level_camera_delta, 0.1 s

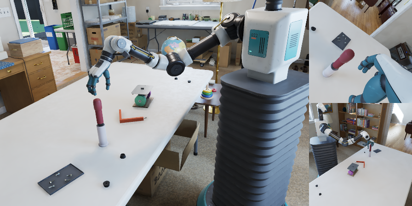R -269 436 1087, -6 100 3, -65 -2 -76, 64, tips 15 7 125, 23 87 125, 6 86 125, -10 40 66, -22 40 59. Base. Camera 682, -2 43 90, 100 4 0

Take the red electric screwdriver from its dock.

R498478455493515499500t500501500i500500500m500500500r500500499l500500500 B500500500
